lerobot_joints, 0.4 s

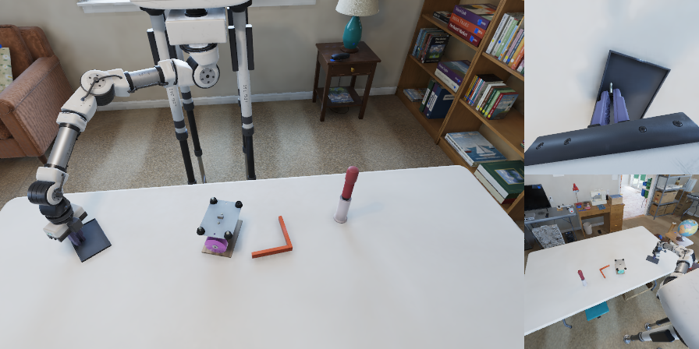R joints 67 99 -126 63 -64 62 101, 718 -428 16, 1 -1 -100, -91 41 -1, 8. Torso joints 637. Base. Camera 1349 125 851, -72 6 -69, 9 100 -1
{"j1.pos": 67.2, "j2.pos": 98.5, "j3.pos": -126.4, "j4.pos": 63.2, "j5.pos": -64.0, "j6.pos": 62.4, "j7.pos": 101.0, "grip.pos": 7, "t1.pos": 636.6, "forward.pos": 0.0, "left.pos": 0.0, "turn_left.pos": 0.0}

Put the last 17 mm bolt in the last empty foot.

{"j1.pos": 67.6, "j2.pos": 99.5, "j3.pos": -125.8, "j4.pos": 65.0, "j5.pos": -64.2, "j6.pos": 62.6, "j7.pos": 98.9, "grip.pos": 0, "t1.pos": 636.6, "forward.pos": -0.1, "left.pos": 0.1, "turn_left.pos": 0.0}
